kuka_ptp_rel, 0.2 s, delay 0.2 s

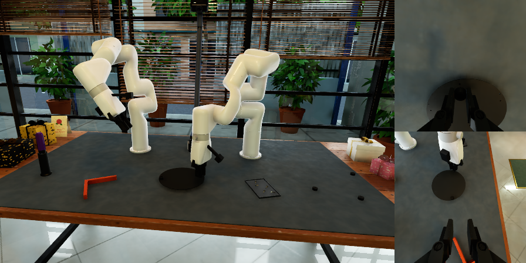R joints 50 -18 -51 127 23 66 -99, 470 -246 271, 0 57 -82, 100 0 0, 25. L joints -2 16 38 131 -16 37 107, 429 66 63, 0 0 -100, 87 -50 0, 20. Camera 1378 136 528, -95 -9 -29, -10 100 2

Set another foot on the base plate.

L: PTP_REL {A1 0.03, A2 0.08, A3 -0.07, A4 -0.03, A5 -0.06, A6 -0.04, A7 0.02}
L: GRIP(0.0)
